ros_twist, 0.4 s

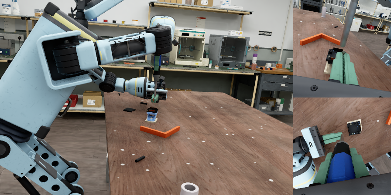R 516 28 261, 0 0 -100, -50 -87 0, 33. L 517 38 90, -50 -85 -13, -86 51 0, 2. Base. Camera 6 -1199 422, 35 91 -23, 94 -34 7

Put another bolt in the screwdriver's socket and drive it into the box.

right_twist: {linear: {x: -0.008, y: 0.007, z: -0.016}, angular: {x: 0.00, y: 0.00, z: 0.00}}
right_gripper: {position: 0.001}
left_twist: {linear: {x: 0.000, y: 0.000, z: 0.002}, angular: {x: 0.00, y: 0.00, z: 0.00}}
left_gripper: {position: 0.000}
cmd_vel: {linear: {x: 0.000, y: 0.000}, angular: {z: 0.000}}
